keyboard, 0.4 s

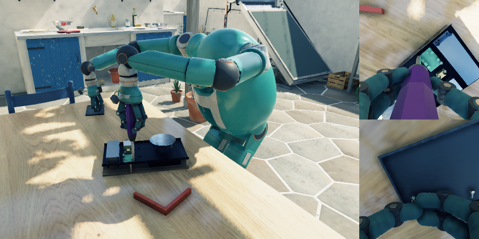R -430 575 1441, 15 99 -3, 6 2 100, 0, tips 0 -5 128, 12 5 130, -12 5 130. L -159 409 889, 0 100 -2, -84 1 54, 22, tips 0 19 145, 12 -21 146, -12 -19 146. Base. Camera 590, 1 39 92, 100 -1 0

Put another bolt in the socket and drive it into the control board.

L> d1 f4 x15 index 0 -1 1
